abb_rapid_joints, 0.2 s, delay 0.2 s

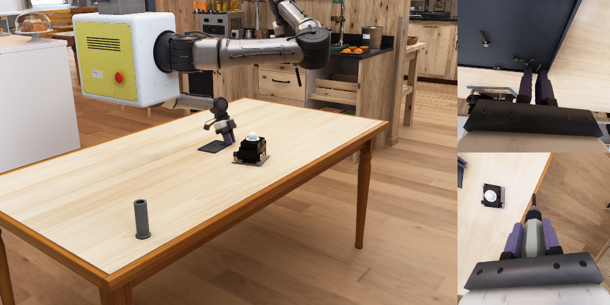R joints 90 64 -68 116 80 -94 -165, 506 -330 489, 42 0 -91, 52 -82 24, 30. L joints 49 4 -54 40 62 -67 -71, 614 45 22, -1 -37 -93, 100 -4 0, 10. Torso joints 421. Base. Camera -1072 -1215 733, 75 57 -34, 59 -80 -3
T_ROB_R: MoveAbsJ [90.0,64.2,-68.0,116.3,80.2,-94.1,-165.2], vmax, fine, tool0;
T_ROB_R: g_MoveTo 30.5;
T_ROB_L: MoveAbsJ [48.6,4.3,-53.6,39.9,62.2,-67.1,-70.8], vmax, fine, tool0;
T_ROB_L: g_MoveTo 9.9;
Set_torso [421.1];
Set_base [0.0,0.0,0.0];

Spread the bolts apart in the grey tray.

T_ROB_R: MoveAbsJ [90.1,64.2,-67.9,116.4,80.2,-94.1,-165.3], vmax, fine, tool0;
T_ROB_R: g_MoveTo 0.0;
T_ROB_L: MoveAbsJ [48.7,4.1,-53.6,39.3,62.3,-66.9,-71.1], vmax, fine, tool0;
T_ROB_L: g_MoveTo 6.9;
